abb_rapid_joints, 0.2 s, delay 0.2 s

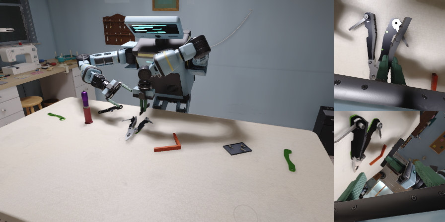R joints 113 62 -98 118 -35 25 -34, 471 -103 156, 15 93 -35, -74 34 58, 107. L joints 146 14 -123 95 -63 59 -104, 508 37 117, 0 -9 -100, -15 98 -9, 8. Torso joints 352. Base. Camera 1523 535 601, -86 -30 -40, -33 94 0
T_ROB_R: MoveAbsJ [113.1,62.0,-98.0,118.0,-34.9,24.6,-33.5], vmax, fine, tool0;
T_ROB_R: g_MoveTo 107.3;
T_ROB_L: MoveAbsJ [145.9,13.9,-122.8,95.0,-63.0,59.0,-104.4], vmax, fine, tool0;
T_ROB_L: g_MoveTo 7.5;
Set_torso [352.4];
Set_base [0.0,0.0,0.0];

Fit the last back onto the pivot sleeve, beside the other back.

T_ROB_R: MoveAbsJ [118.7,62.5,-108.2,119.4,-53.2,22.7,-33.2], vmax, fine, tool0;
T_ROB_R: g_MoveTo 110.0;
T_ROB_L: MoveAbsJ [142.4,9.3,-126.6,92.9,-66.2,57.8,-101.4], vmax, fine, tool0;
T_ROB_L: g_MoveTo 0.0;
Set_torso [354.1];
Set_base [0.0,-0.3,0.0];
